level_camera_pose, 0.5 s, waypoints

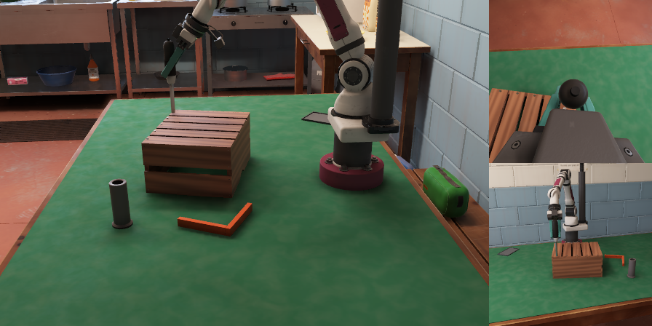R -225 356 1537, -56 82 7, 12 0 99, 31. Camera 1376, -1 39 92, 100 2 0
R444589634444582507512500599031

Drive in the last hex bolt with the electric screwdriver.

R444579632445583507513501599000
